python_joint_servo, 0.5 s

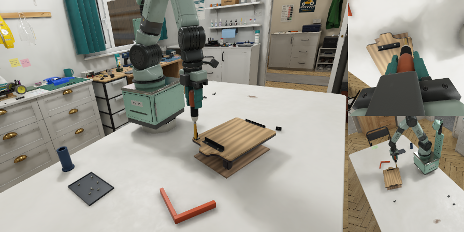R joints -5 21 -30 129 18 34 70, 333 -155 238, 0 0 -100, -95 31 0, 34. Camera 717 -763 517, -57 71 -41, 80 59 -8
arm.servo_j([-0.089, 0.363, -0.518, 2.255, 0.319, 0.594, 1.219])
arm.gripper.move(0.034)

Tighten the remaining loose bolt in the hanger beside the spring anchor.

arm.servo_j([-0.089, 0.366, -0.518, 2.255, 0.321, 0.593, 1.219])
arm.gripper.move(0.000)
